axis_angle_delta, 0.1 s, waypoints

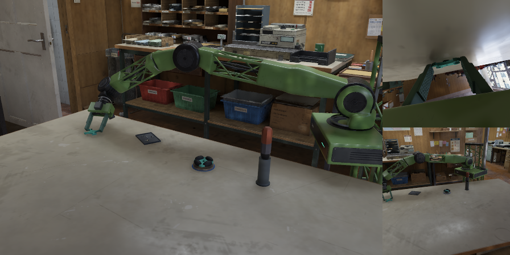R 1160 -49 17, 8 78 -62, -99 11 1, 62. Base. Camera 509 1395 599, 13 -93 -35, -99 -14 0

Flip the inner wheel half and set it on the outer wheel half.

position: 0.1 0.0 1.2; rotation: -1.00 0.06 0.00 2.6; gripper: 5.4
base: 0.0 0.0 0.0
